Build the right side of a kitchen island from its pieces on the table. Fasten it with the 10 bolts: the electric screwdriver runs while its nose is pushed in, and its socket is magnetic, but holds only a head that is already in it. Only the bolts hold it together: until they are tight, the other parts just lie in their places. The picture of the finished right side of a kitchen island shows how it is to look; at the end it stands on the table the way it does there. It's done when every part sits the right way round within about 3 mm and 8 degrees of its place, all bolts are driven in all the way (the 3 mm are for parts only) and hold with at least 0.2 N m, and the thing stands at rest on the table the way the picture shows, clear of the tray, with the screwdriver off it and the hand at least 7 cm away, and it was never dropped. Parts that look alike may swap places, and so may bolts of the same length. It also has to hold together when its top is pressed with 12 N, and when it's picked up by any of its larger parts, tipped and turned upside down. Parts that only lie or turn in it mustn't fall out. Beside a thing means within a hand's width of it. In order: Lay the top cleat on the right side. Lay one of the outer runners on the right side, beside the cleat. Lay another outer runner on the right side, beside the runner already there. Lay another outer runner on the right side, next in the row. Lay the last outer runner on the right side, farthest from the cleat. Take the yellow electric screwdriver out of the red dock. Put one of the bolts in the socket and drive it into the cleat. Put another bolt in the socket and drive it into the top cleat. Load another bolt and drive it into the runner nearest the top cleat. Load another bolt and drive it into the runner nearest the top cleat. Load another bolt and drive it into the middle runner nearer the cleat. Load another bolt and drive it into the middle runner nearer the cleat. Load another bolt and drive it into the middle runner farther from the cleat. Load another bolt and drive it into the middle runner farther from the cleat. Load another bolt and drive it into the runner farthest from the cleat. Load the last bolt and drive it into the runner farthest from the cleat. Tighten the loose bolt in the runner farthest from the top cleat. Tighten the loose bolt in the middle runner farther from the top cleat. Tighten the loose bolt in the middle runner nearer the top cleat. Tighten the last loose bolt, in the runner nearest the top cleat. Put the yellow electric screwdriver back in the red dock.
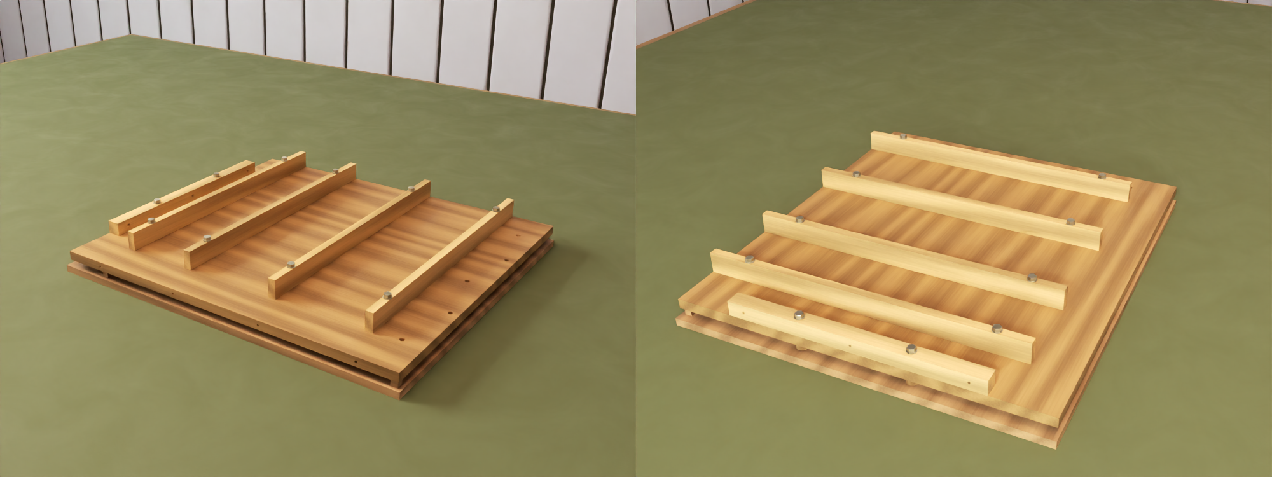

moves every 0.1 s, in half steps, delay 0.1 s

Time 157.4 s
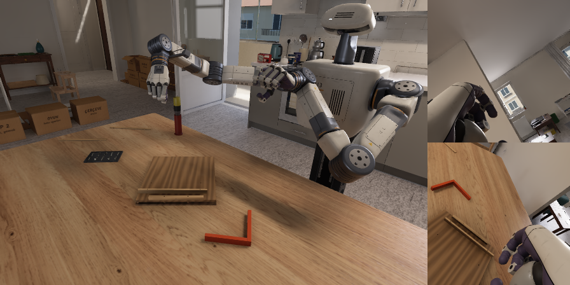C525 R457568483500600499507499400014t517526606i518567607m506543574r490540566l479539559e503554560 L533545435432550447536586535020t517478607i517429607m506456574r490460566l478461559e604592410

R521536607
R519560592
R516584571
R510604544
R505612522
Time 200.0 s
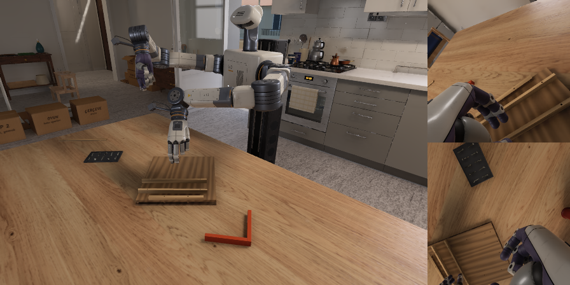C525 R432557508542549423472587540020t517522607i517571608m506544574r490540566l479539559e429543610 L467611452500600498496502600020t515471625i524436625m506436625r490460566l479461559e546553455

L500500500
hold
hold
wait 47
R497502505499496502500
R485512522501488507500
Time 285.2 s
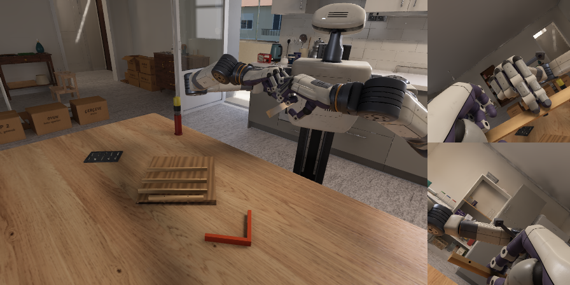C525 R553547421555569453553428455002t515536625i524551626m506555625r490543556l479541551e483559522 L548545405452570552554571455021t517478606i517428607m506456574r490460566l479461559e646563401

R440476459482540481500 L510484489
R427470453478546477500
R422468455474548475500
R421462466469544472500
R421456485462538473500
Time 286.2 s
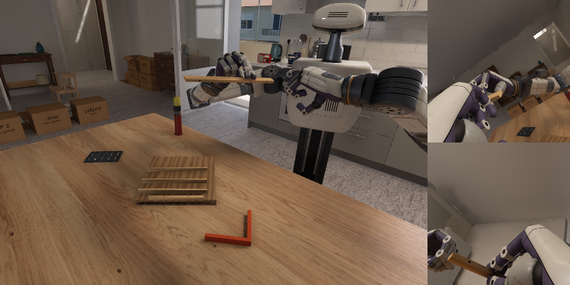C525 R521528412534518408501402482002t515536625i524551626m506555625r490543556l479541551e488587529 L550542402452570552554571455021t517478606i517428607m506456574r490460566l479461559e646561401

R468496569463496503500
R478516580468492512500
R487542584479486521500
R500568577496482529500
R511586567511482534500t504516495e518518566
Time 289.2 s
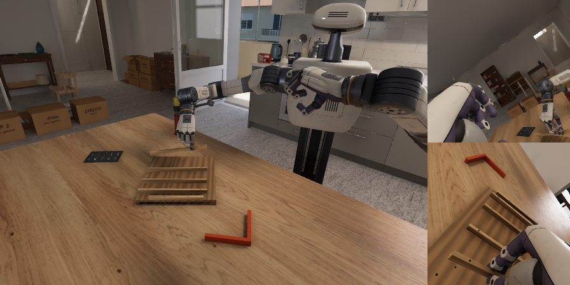C525 R478618489501600499501499400001t515537624i524551626m506555625r490543556l479541551e508581586 L550542402452570552554571455021t517478606i517428607m506456574r490460566l479461559e646561401

hold
hold
hold
hold
hold
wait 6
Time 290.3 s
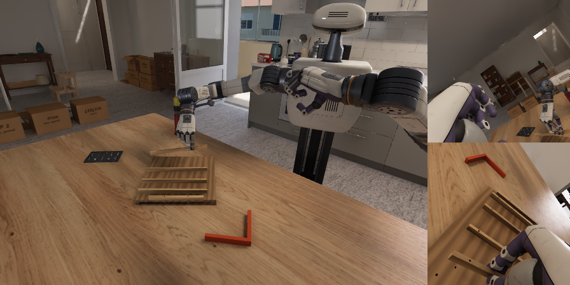C525 R478618488501600499501499400001t515537624i524551626m506555625r490543556l479541551e508581586 L550542402452570552554571455021t517478606i517428607m506456574r490460566l479461559e646561401

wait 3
Rt503516495
R500504500498500499500
R501518498494504495500i499496498
R503536499490508489500
R503550499490510489500t503516494i499496498
R500552500492510490500i499496498
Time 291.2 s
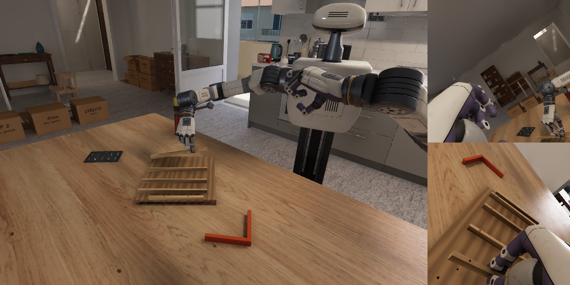C525 R479624488506600494497494400001t515537625i524551626m506555625r490543556l479541551e511584587 L550542402452570552554571455021t517478606i517428607m506456574r490460566l479461559e646561401

R500546500494506495500i499496498
R501534498i499496498
R501520498498502499500
hold
hold
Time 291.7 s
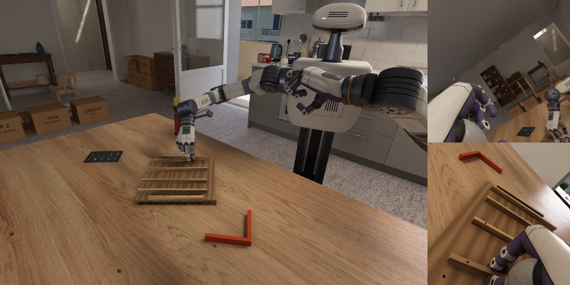C525 R479631488508599491493492401001t515537624i524551626m506555625r490543556l479541551e513586587 L550542402452570552554571455021t517478606i517428607m506456574r490460566l479461559e646561401

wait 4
R500502500
hold
R500502500
R500502500
hold
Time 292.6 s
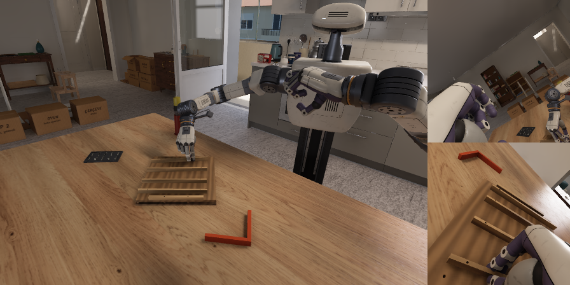C525 R479631488508599491493492401001t515537624i524551626m506555625r490543556l479541551e513586587 L550542402452570552554571455021t517478606i517428607m506456574r490460566l479461559e646561401

R500502500
R500502500
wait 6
R500502500
hold
Rm500495498
hold
hold
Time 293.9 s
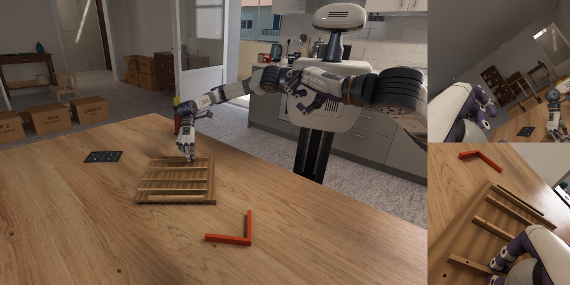C525 R479632488508599491493492401001t515538624i524551626m506556625r490543556l479541551e513586587 L550542402452570552554571455021t517478606i517428607m506456574r490460566l479461559e646561401

Ri499495498
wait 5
Re525570479
Rt504515495
hold
hold
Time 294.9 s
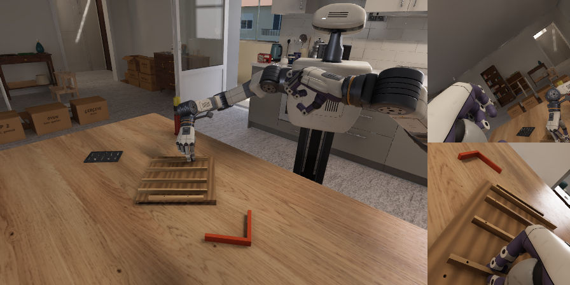C525 R479632488509599491493491401001t515538624i524551626m506556625r490543556l479541551e516595585 L550542402452570552554571455021t517478606i517428607m506456574r490460566l479461559e646561401

Ri498496498
R500500500
R500496500
R497492501i499496498
R497492501500504500500t503515495i499496498m500493497
R497496501500506500500
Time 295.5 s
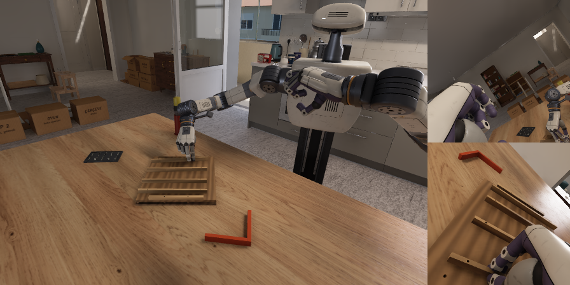C525 R479631488508599491493492401000t516539624i523550625m506555625r490543555l479541551e516595585 L550542402452570552554571455021t517478606i517428607m506456574r490460566l479461559e646561401

R498500499500508500500
R498502499
R500506500
R500506500i500496498
R500506500t502514494
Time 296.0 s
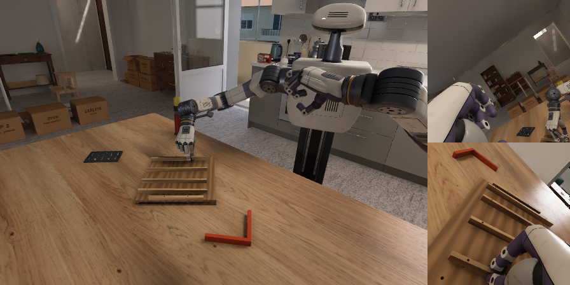C525 R478631488508599491489492401000t516539624i523550625m507554625r490543555l479541551e517595585 L550542402452570552554571455021t517478606i517428607m506456574r490460566l479461559e646561401

hold
hold
Rt501514495
hold
hold
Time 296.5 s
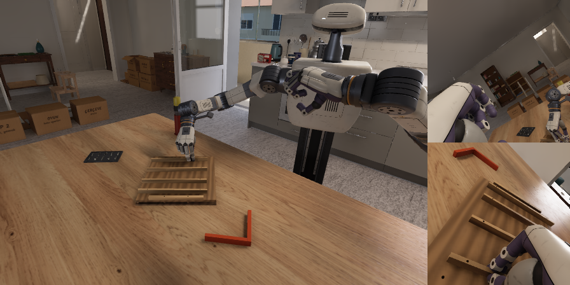C525 R478632488508599491489492401000t516540624i524549625m507553625r490543555l479541551e517596585 L550542402452570552554571455021t517478606i517428607m506456574r490460566l479461559e646561401

Rt502514495
Rt502513496i499497499
Rt501510497i499499500m499496499
Rt501508498m499497499
Rt501507498r500500501
Rt500505498i500498499m500497498
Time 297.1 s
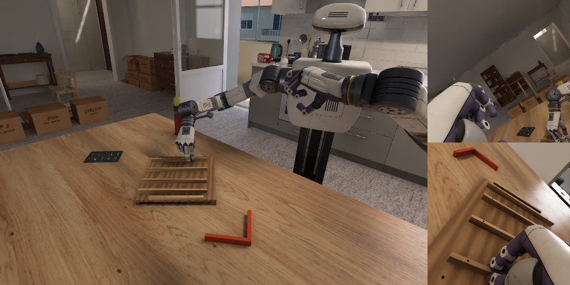C525 R478632488508599491489492401000t516541624i524551626m506554625r490543555l479541551e517596585 L550542402452570552554571455021t517478606i517428607m506456574r490460566l479461559e646561401

Rt500502499i500499499m500499499
Rt500499500i500501500m500501500r500500499
Rt500498500i501507502m500504501r500500499
Rt501496500i500506501m500506501
Rt500494500i501512500m500505500r500498504l500499503
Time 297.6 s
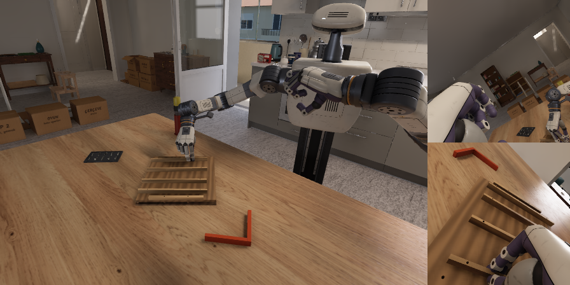C525 R478632488508599491489492401000t515538624i523551626m506555625r490543555l479541551e517596585 L550542402452570552554571455021t517478606i517428607m506456574r490460566l479461559e646561401

Rt500496500i500509500r500499505l500499504
Rr500499505l500499505
Rt499495500i500505499m500503500r500499506l500499505
Rt499493500i500504499m500505500r500499505l500499504
Rt499492500r500499504
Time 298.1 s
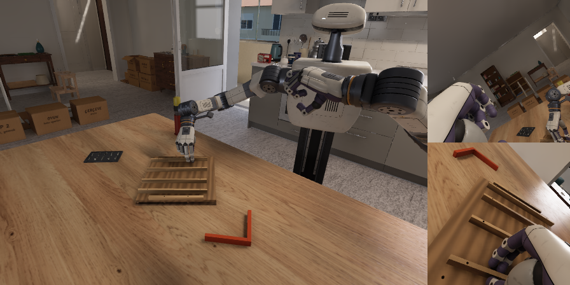C525 R478632488508599491489492401014t515533624i523562626m506561625r490541563l479540558e517596585 L550542402452570552554571455021t517478606i517428607m506456574r490460566l479461559e646561401

Rr500500502
R500500500
R499486502t500497501
R496468500t500498501
R486448507t501502500
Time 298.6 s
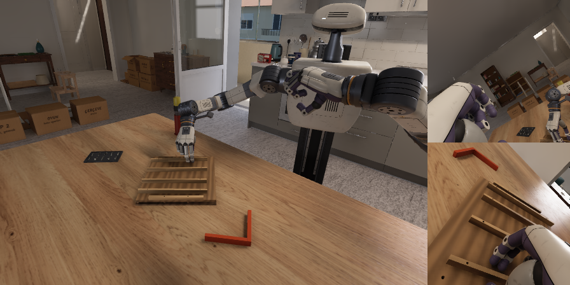C525 R478630488508599491489492401024t514525624i524564625m506564625r490540566l479539559e516595585 L550542402452570552554571455021t517478606i517428607m506456574r490460566l479461559e646561401

R477438516t501504500
R467434524
R463438527
R466448522t500501500
R475462515
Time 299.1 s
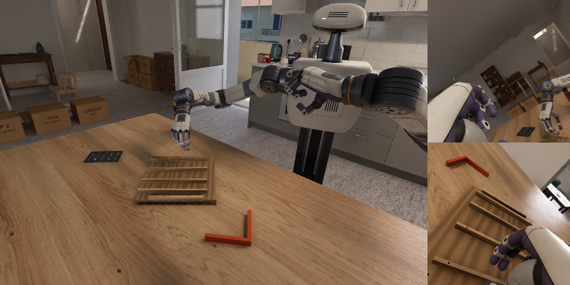C525 R472616492508599491489491401020t515529625i524564625m506564625r490540566l479539559e513592584 L550542402452570552554571455021t517478606i517428607m506456574r490460566l479461559e646561401

R486478507
hold
hold
hold
hold
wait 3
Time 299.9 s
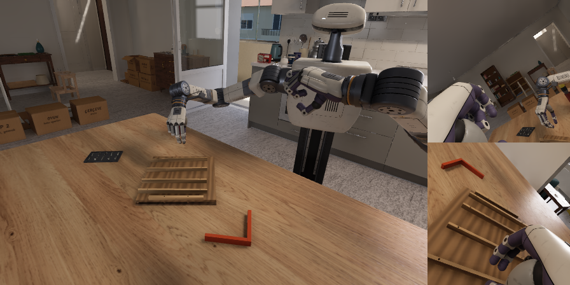C525 R469612494508599491489492401020t515529625i524564625m506564625r490540566l479539559e512591584 L550542402452570552554571455021t517478606i517428607m506456574r490460566l479461559e646561401

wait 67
Rt500499500i500502501
Rt499489502i500513503m500508502r500499506l500499502
Rt499474502i499528502m499521503r499500526l501498518
Rt500465499i498532499m498532501r498526551l498513541
Rt501469496i497527496m498532498r496563548l494547545
Ri498516496m498522497r498565528l492561526
Rt500492498r500537505l495548504
